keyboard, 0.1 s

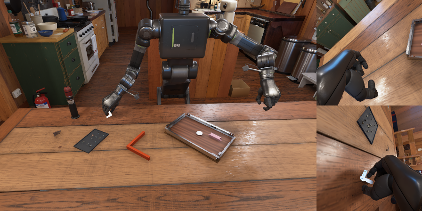R -292 638 909, -37 90 23, -55 -1 -84, 11, tips 15 28 124, 15 65 125, 7 43 74, -10 40 66, -22 40 59. L 506 495 752, 0 100 0, -5 0 100, 19, tips 17 -23 106, 17 -71 107, 6 -44 74, -10 -40 66, -21 -39 59. Base. Camera 658, 0 54 84, 100 0 0

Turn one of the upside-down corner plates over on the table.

R> r1 k2 l3
